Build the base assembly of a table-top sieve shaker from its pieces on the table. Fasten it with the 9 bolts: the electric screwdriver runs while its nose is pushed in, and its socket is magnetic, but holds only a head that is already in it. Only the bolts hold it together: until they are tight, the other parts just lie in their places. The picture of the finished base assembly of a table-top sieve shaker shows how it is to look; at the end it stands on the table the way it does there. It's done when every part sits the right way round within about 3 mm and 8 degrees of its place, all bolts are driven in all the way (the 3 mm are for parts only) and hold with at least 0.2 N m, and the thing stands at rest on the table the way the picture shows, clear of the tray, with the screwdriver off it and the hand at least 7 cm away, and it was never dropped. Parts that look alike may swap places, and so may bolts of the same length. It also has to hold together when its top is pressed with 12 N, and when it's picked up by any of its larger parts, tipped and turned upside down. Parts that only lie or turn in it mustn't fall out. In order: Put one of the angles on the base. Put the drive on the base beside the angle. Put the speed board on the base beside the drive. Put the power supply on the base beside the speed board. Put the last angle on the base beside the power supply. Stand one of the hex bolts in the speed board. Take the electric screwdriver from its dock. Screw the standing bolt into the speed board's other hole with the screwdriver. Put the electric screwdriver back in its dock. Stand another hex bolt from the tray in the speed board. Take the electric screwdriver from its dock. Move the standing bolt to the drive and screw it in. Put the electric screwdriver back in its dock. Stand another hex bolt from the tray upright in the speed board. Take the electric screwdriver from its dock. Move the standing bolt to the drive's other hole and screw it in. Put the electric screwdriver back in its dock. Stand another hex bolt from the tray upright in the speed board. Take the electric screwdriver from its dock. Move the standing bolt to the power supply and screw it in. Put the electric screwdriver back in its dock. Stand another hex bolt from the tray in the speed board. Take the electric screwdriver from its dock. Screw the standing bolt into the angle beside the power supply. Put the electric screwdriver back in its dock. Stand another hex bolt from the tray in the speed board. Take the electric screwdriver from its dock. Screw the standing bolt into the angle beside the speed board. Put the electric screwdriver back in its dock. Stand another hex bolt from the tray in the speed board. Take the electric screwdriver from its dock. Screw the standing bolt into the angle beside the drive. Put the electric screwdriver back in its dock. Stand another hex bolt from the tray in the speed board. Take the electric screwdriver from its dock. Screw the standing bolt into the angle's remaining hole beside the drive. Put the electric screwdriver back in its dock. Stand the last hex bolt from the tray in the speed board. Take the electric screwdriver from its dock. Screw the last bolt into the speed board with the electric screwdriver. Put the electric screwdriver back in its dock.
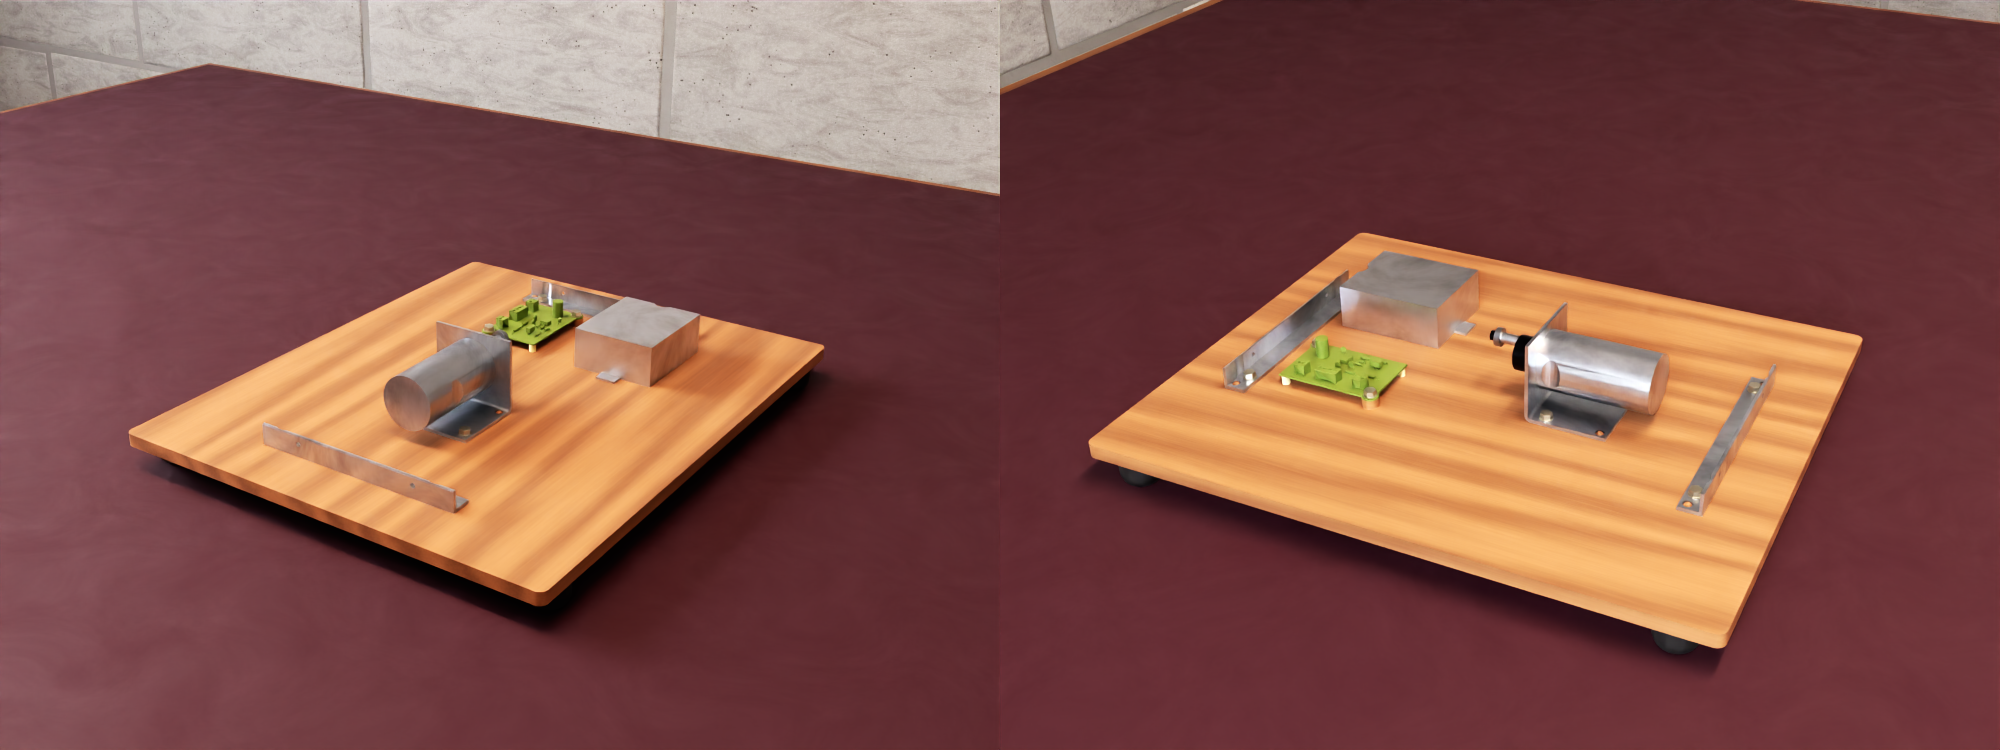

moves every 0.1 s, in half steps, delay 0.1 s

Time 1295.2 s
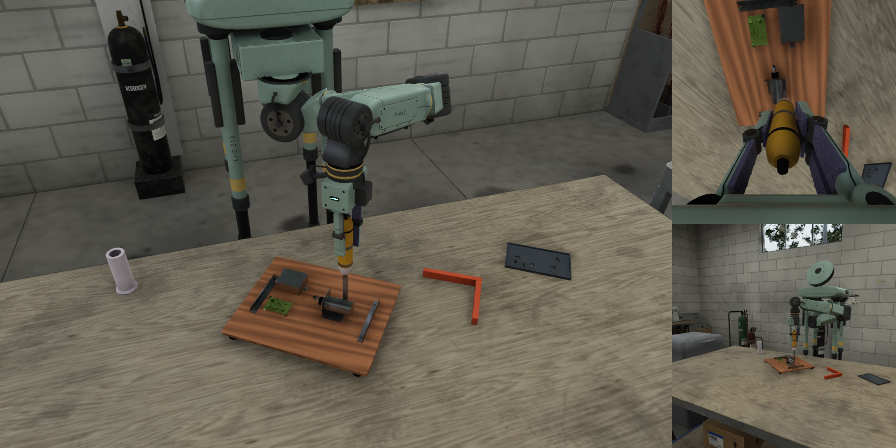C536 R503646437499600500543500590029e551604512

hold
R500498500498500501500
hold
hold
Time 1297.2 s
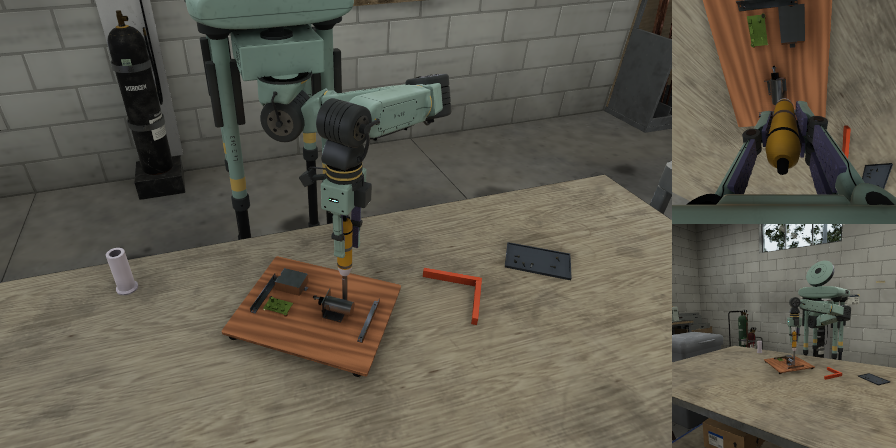C536 R503647437500600500544500590029e551604512

R500504500
R500504500
hold
hold
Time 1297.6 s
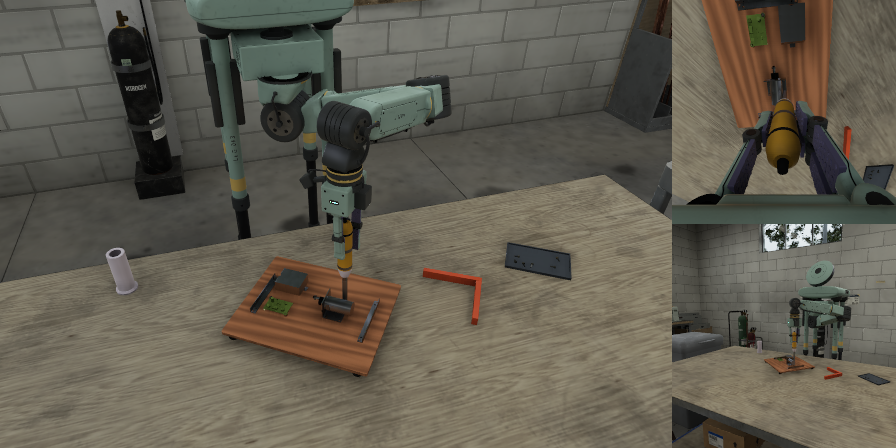C536 R503648437499600500544501590029e551605512

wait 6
R499504498
R499508498
R499510498
R502510499
R502510499
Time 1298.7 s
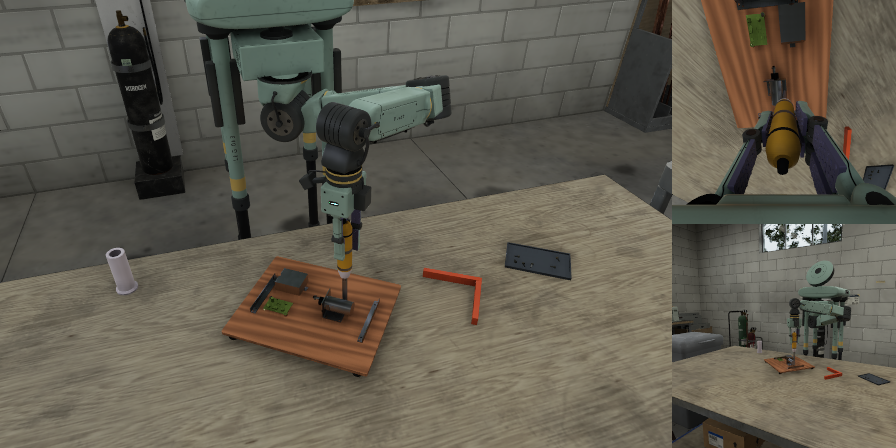C536 R503648437500600500544500590029e551605512

R502510499
R500510500
R500510500
hold
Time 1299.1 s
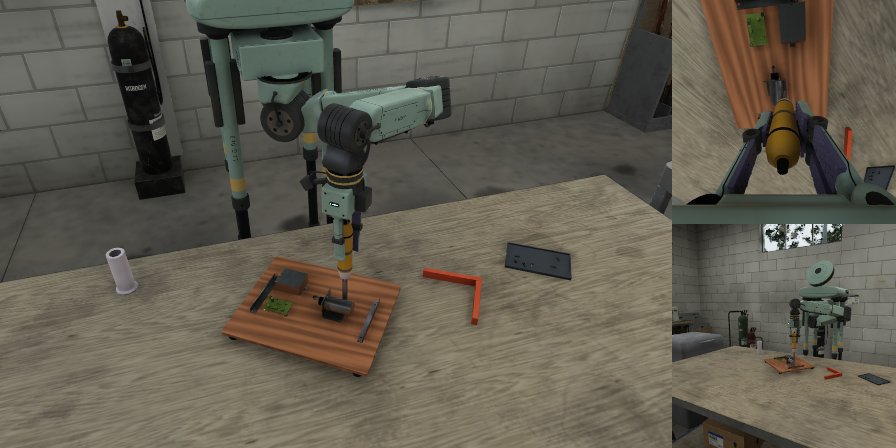C536 R503649437499600500544501590029e551605512

R501510497
R501510497
R500512500
hold
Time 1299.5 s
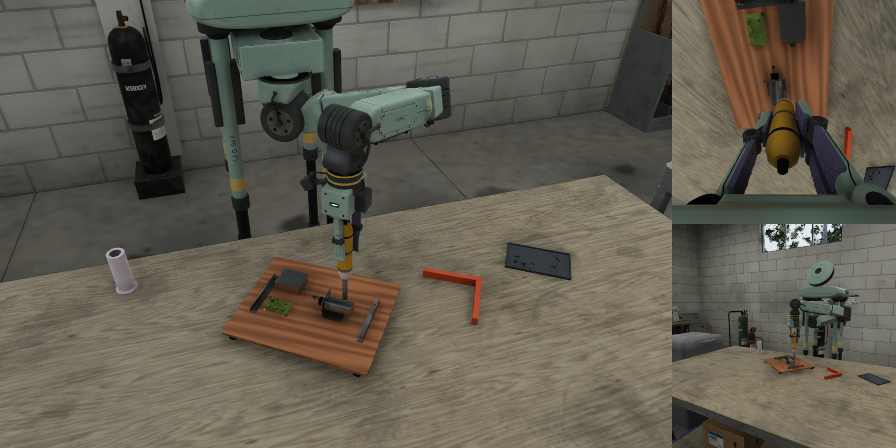C536 R503649437499600500543500590029e551605512

hold
R501512497
R499514498
hold
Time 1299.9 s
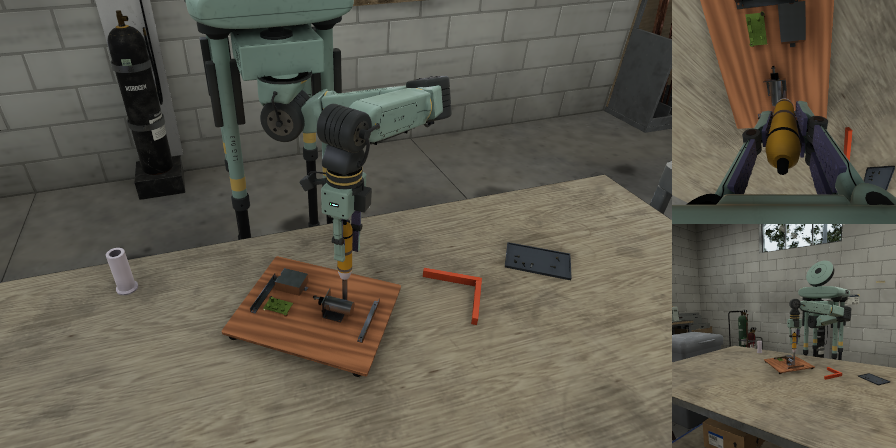C536 R503649437499600500543501590029e551605512

hold
R502514499
hold
hold
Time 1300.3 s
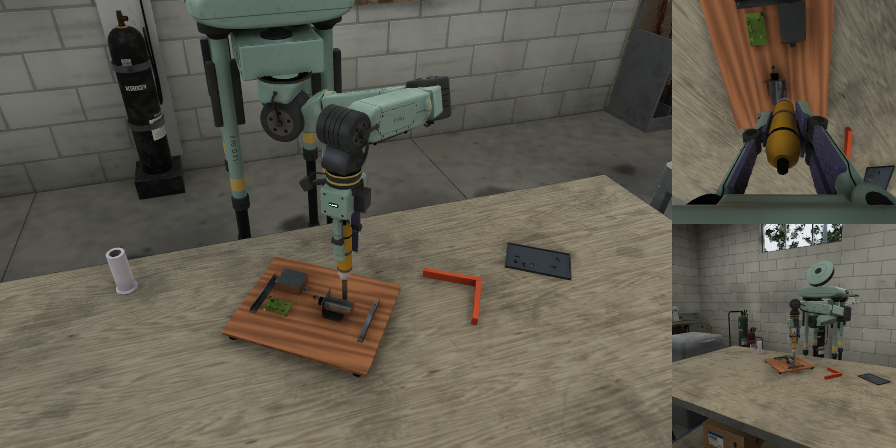C536 R503649437499600499543501590029e551605512

R500514500
hold
hold
R501514497
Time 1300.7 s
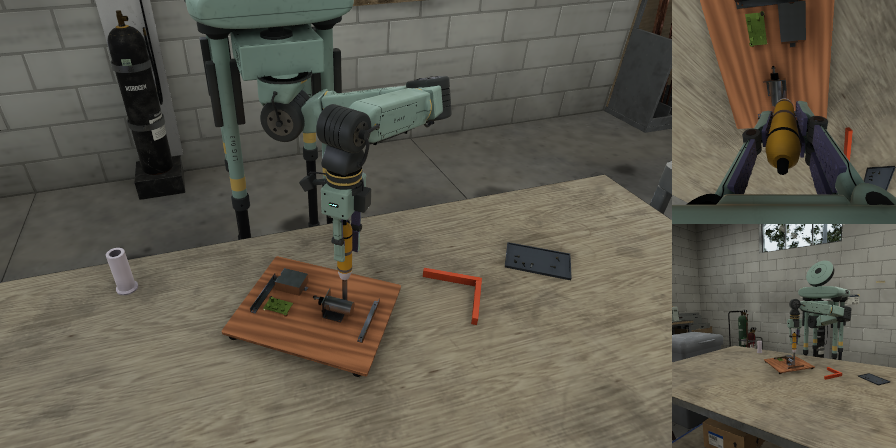C536 R503649437500600499543501590029e551605512

hold
hold
hold
hold
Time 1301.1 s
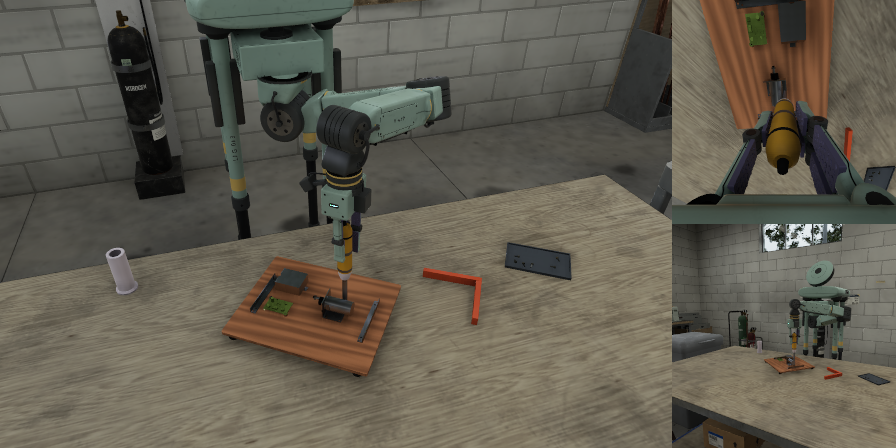C536 R503649437500600500543501590029e551605512

hold
hold
hold
hold
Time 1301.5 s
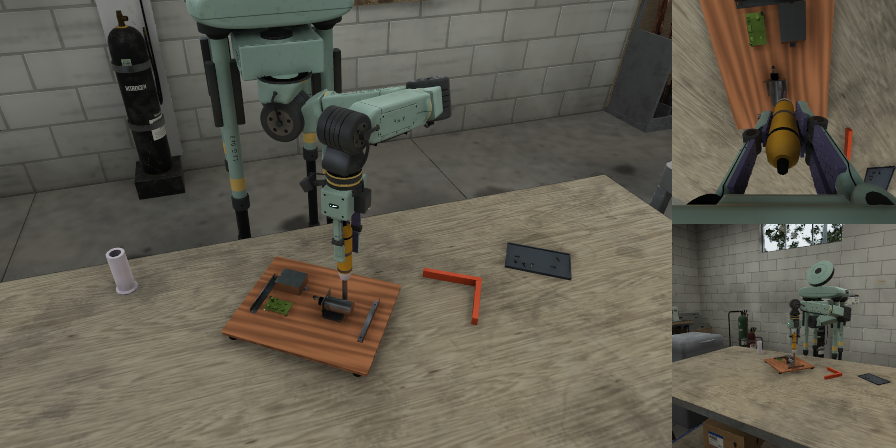C536 R503650437500600500543501590029e551605512

hold
hold
hold
hold
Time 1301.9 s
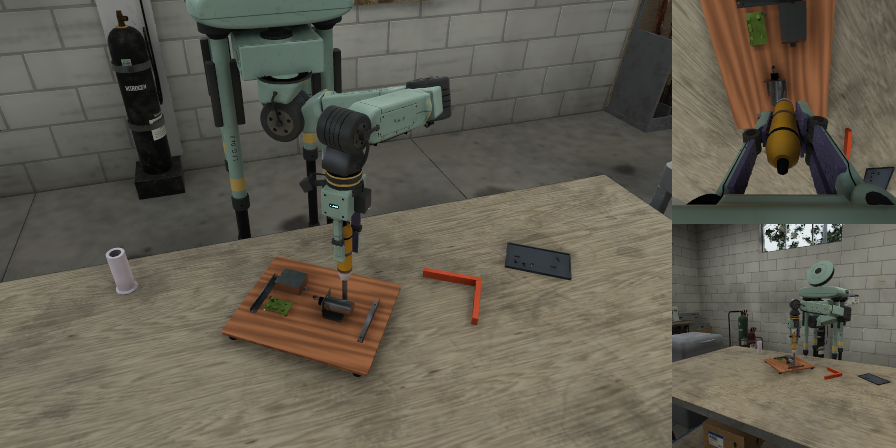C536 R503650437500600500543501590029e551605512

hold
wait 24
R502508499
R500500500
R499486498
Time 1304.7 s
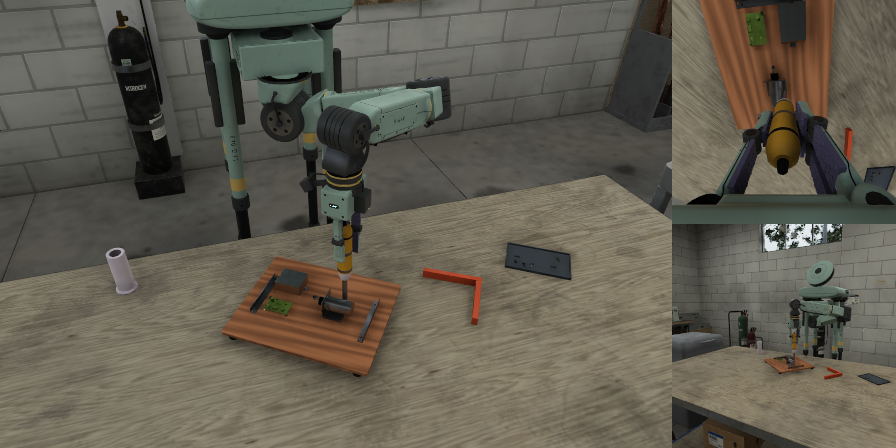C536 R503649437499600500543501590029e551605512

R501470497
R500454500
R496444505
R483446507
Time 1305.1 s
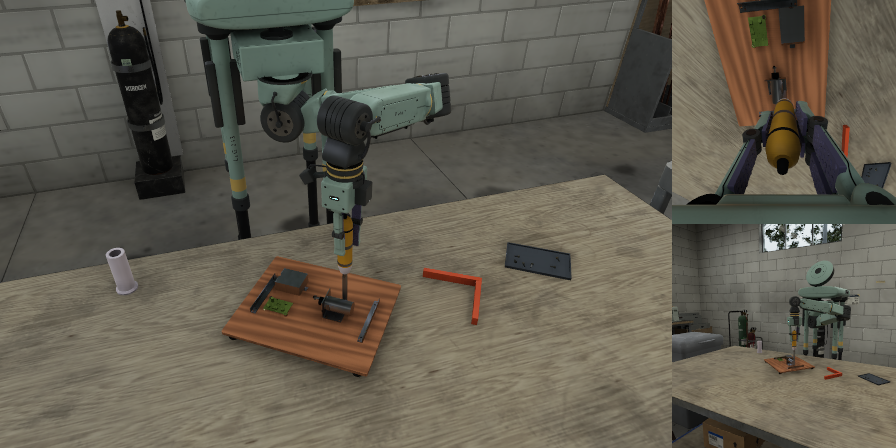C536 R503642437499600500544501590029e550601512

R465454508
R440466508
R419474511
R407482514
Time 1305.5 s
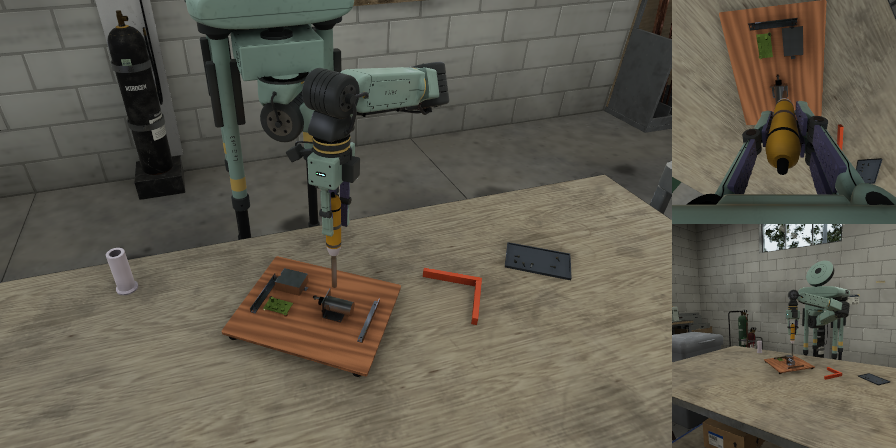C536 R493633439499600499543501590029e546595508

R403490516
R402494514
R399494513
R398492514e454468455
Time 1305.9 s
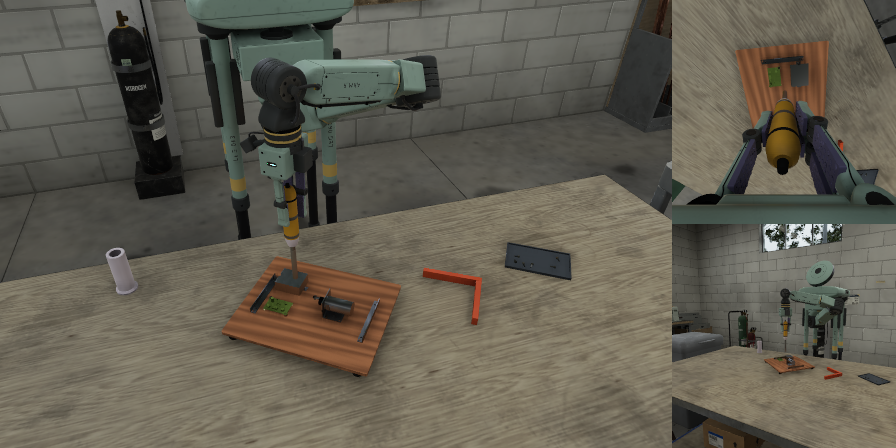C536 R472631443500600499543501590029e538590499

R393490517
R396490520e448498437
R397490521
R401492520e441494444
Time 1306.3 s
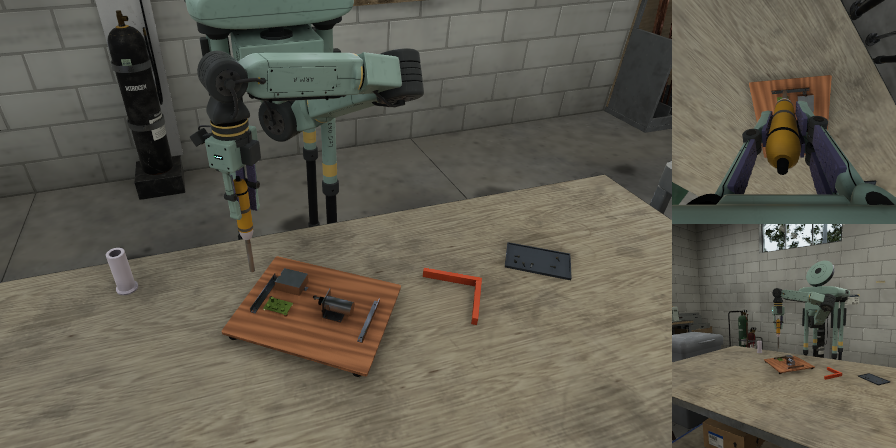C536 R449630447500600499544501590029e526586487

R398490519e431506436
R395492518
R400496515e423496449
R398492519e416508444
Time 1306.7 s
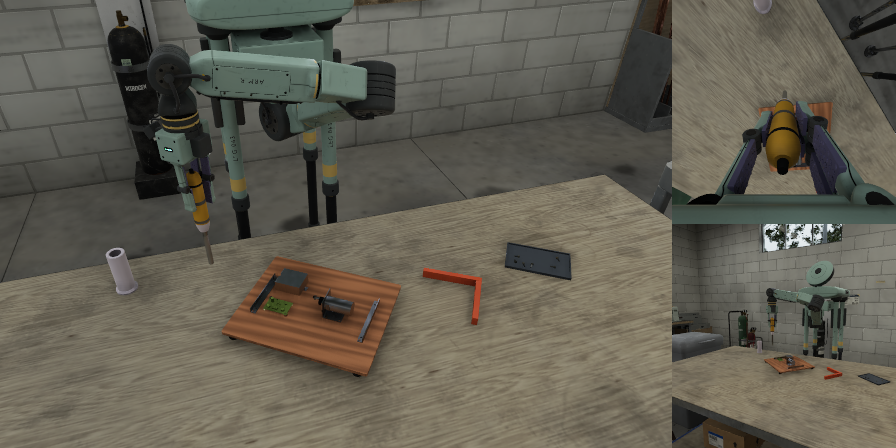C536 R427628451500600499543501590029e510586474

R398488519
R399488516
R398488514
R398490514498500501500e402508468
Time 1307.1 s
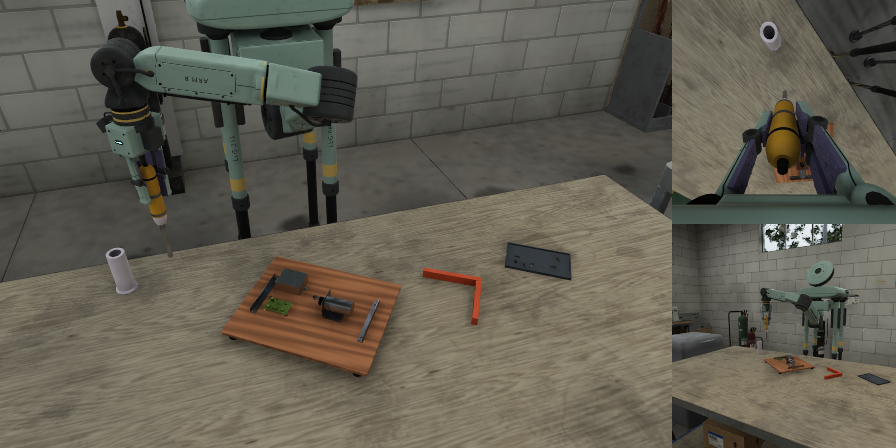C536 R405626455500600500543500590029e490584467

R398494514e400524469
R411506514
R426518512
R450532510
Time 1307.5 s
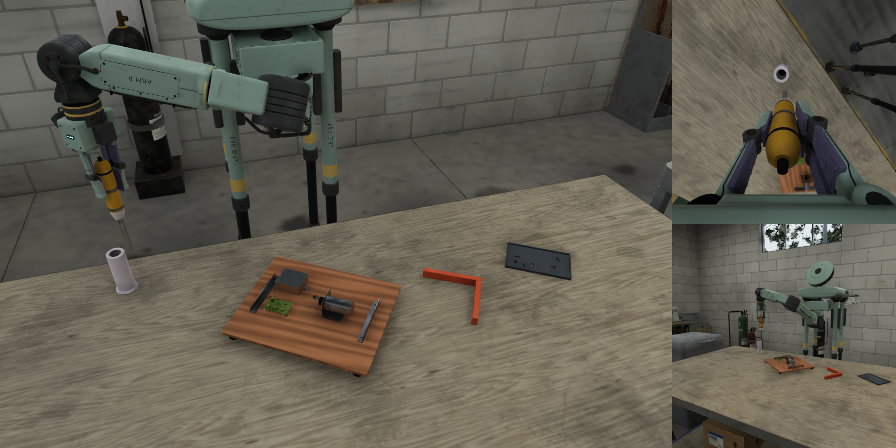C536 R384626459500600499543501590029e470587463

R471552505
R489564501
R497568502
R500562500
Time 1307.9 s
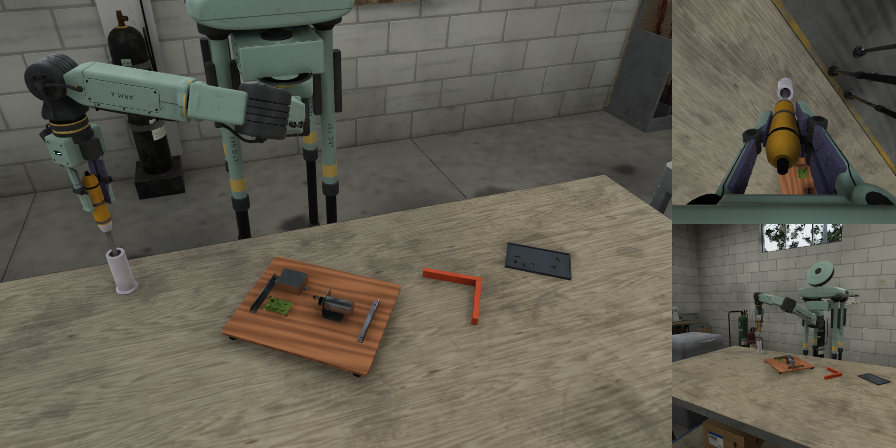C536 R378638460500600499543501590029e468592460

R502556499
R502546499
R503534501
R502522499
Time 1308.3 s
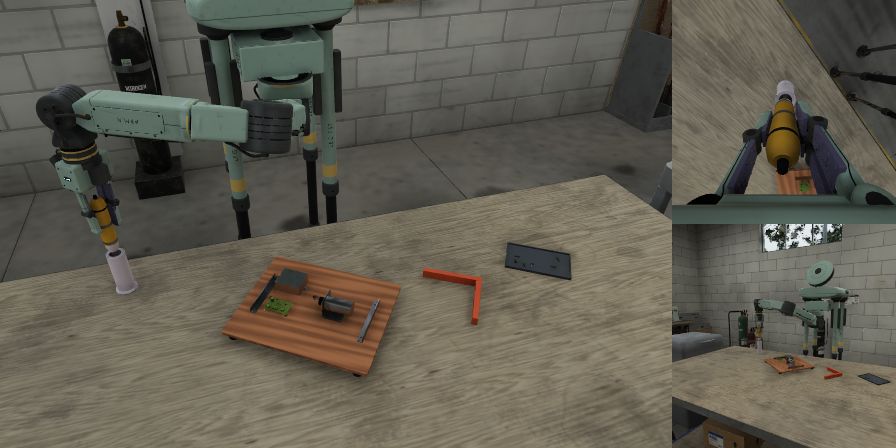C536 R378650460500600499543501590029e469597458

R500516500
R499510498
R499506498
hold
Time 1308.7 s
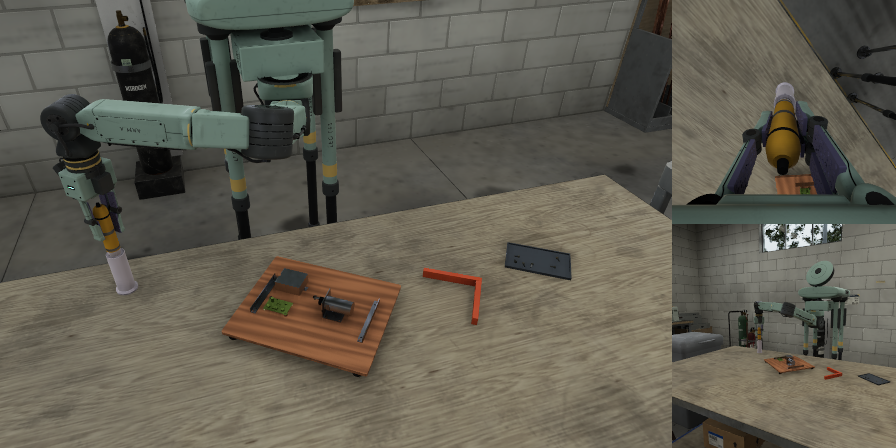C536 R378653461500600500544501590029e468598458

hold
hold
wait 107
R501500497500500500527
hold
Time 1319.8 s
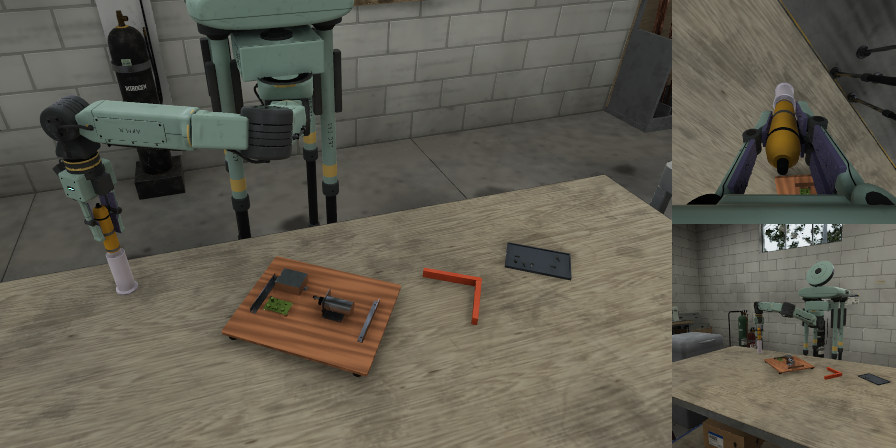C536 R378653460500600500544500590029e468599458

R501500497497500499500
hold
hold
hold
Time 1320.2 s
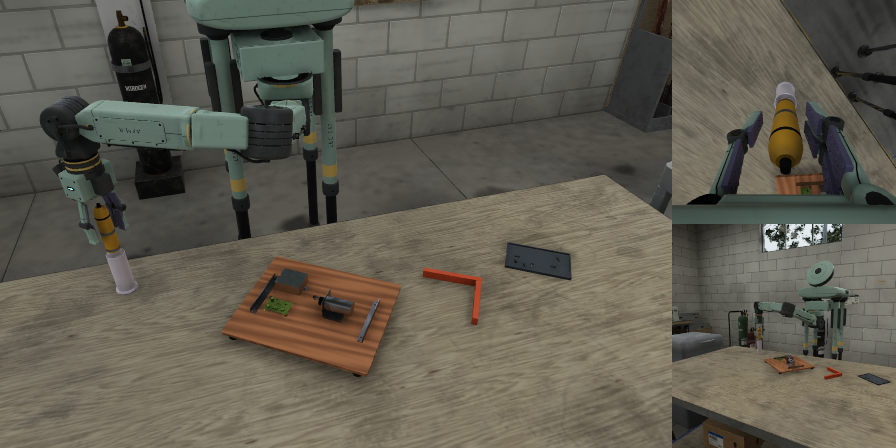C536 R378653460500600499544501590056e468598458

R500498500
R500490500
R498480501
R498464501
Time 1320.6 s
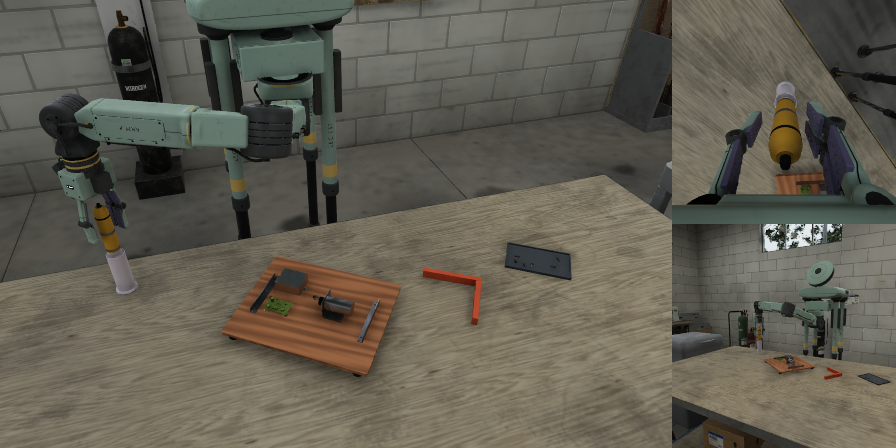C536 R378650460500600499544501590056e468597458

R498448501
R498436501
R501430502
R511434499
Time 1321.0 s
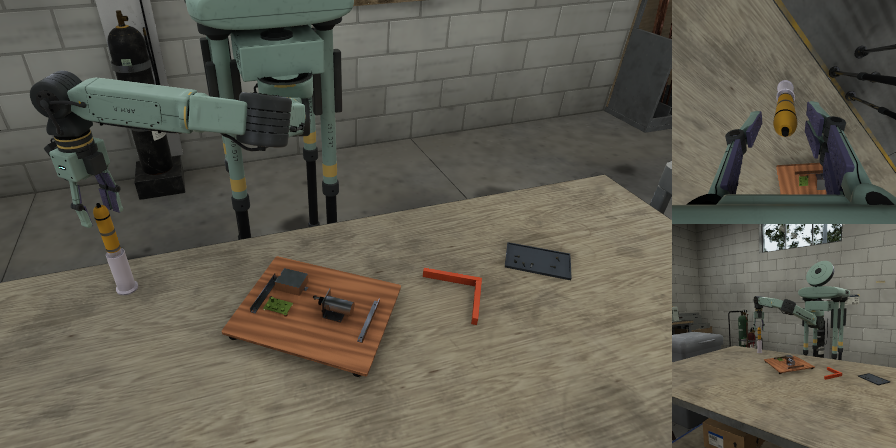C536 R378638460500600499544501590056e467591461

R522450494
R540474489500498500500
R557500484502498499491
R577522482502498499500
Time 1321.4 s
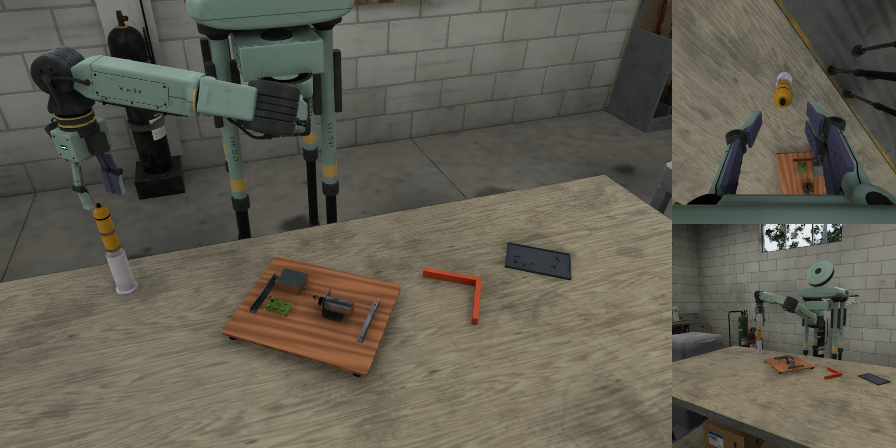C536 R386631458500600499543501590055e474589462

R588540480500498500500
R589546482500498500500
R589546482502496499500
R589546482
